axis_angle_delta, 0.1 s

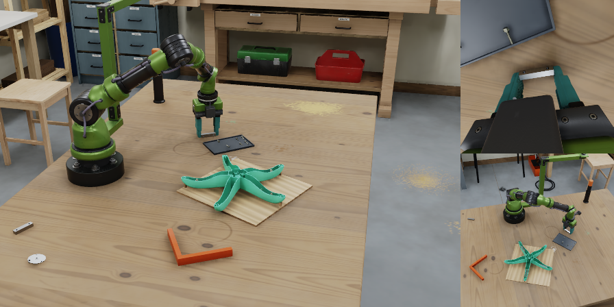R 247 355 14, -5 9 -99, -86 -50 0, 51. Camera 788 -1380 809, -23 87 -44, 97 25 -1

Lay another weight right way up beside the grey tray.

position: 0.0 0.0 0.1; rotation: 0.88 0.47 0.00 0.8; gripper: 4.5
